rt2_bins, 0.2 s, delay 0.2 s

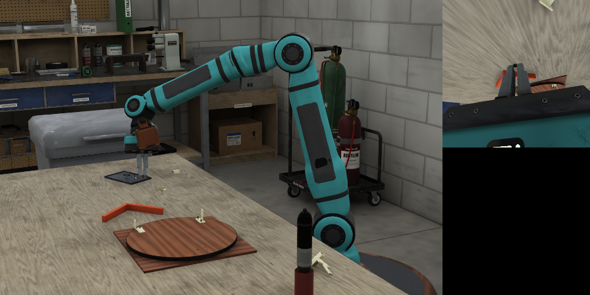R 625 -262 80, 15 50 -85, -97 24 -3, 6. Camera 1220 1724 644, -39 -89 -23, -91 41 -2

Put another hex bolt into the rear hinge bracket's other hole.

0 139 160 128 108 134 129 247
